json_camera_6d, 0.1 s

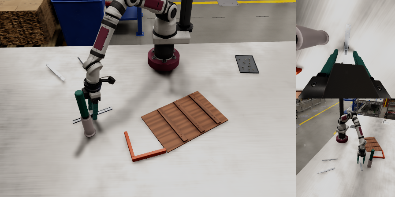R -239 60 1073, -15 74 66, -46 -64 62, 50. Camera 1591, 0 -70 -72
{"arm": {"position": [-0.239, 0.060, 1.073], "rotation": [-0.876, 0.210, -0.435, -0.460, -0.639, 0.616], "gripper": 0.050}}

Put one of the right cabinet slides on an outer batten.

{"arm": {"position": [-0.239, 0.060, 1.073], "rotation": [-0.876, 0.209, -0.435, -0.459, -0.640, 0.616], "gripper": 0.012}}
